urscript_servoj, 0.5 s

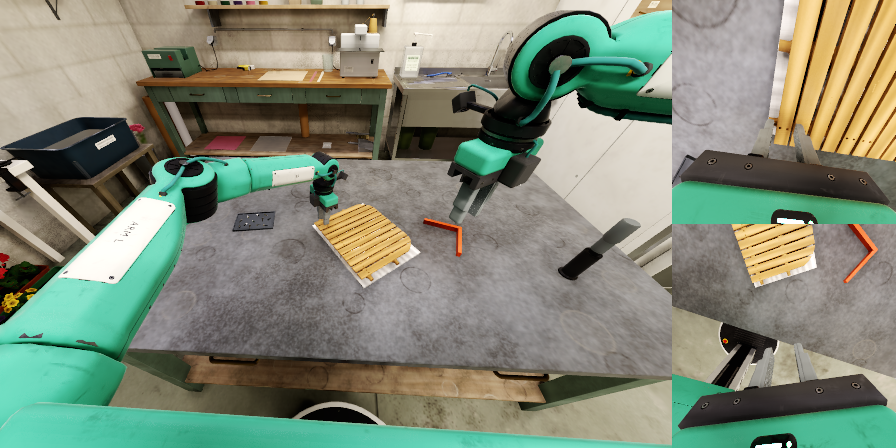R joints 133 49 -106 121 -58 90 38, 434 -200 351, 0 0 -100, 50 -87 0, 30. L joints 90 10 -109 55 -80 77 -11, 740 80 45, -3 4 -100, -81 -59 0, 30. Torso joints 560. Base. Camera 138 3 595, 72 4 -69, 5 -100 0
servoj([2.3237, 0.8495, -1.8572, 2.1137, -1.0085, 1.5786, 0.6717]) # right
rq_move(185) # right
servoj([1.5657, 0.1772, -1.9018, 0.9516, -1.3883, 1.3468, -0.1902]) # left
rq_move(186) # left
set_torso([0.560])
set_base([0.000, 0.000, 0.0000])

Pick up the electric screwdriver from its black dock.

servoj([1.5814, 0.1397, -1.8864, 0.8972, -1.3741, 1.3812, -0.2082]) # left
rq_move(185) # left
set_base([0.000, 0.000, -0.0001])
